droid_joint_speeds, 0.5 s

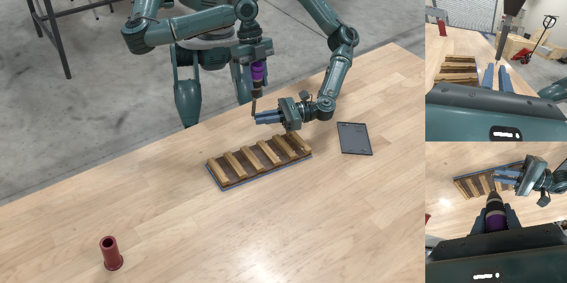R joints 85 18 -74 102 -114 95 -116, 488 0 238, 39 11 -91, -26 97 0, 36. L joints 49 33 -69 72 -28 58 -103, 483 18 99, -8 -99 -8, -100 8 -1, 12. Torso joints 357. Base. Camera 1403 -338 949, -70 16 -70, 22 98 1

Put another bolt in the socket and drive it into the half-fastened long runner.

[-0.15, 0.14, -0.05, -0.06, -0.22, -0.30, -0.28, 1.00, 0.33, 0.42, -0.21, 0.19, -0.44, 0.08, 0.27, 0.87, -0.003, 0.000, 0.000, 0.000]
